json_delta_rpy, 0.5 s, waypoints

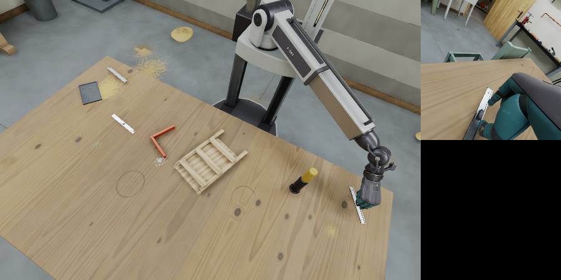R 507 708 35, 3 2 -100, 88 48 3, 15, tips 15 24 122, 15 71 123, 7 36 87, -9 32 78, -18 32 70. Base. Camera 1120 234 943, -50 -21 -84, -50 86 7

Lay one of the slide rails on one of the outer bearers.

{"arm": {"position": {"x": -1.7, "y": 1.7, "z": -19.3}, "thumb": {"thumb_x": 0.5, "thumb_y": 0.2, "thumb_z": 0.6}, "index": {"index_x": 0.0, "index_y": 0.2, "index_z": 0.1}, "middle": {"middle_x": 0.0, "middle_y": 0.1, "middle_z": 0.1}, "ring": {"ring_x": 0.0, "ring_y": -0.1, "ring_z": -0.5}, "little": {"little_x": 0.5, "little_y": 0.6, "little_z": 0.4}}, "base": {"forward": 0.0, "left": 0.1, "turn_left": 0.0}}
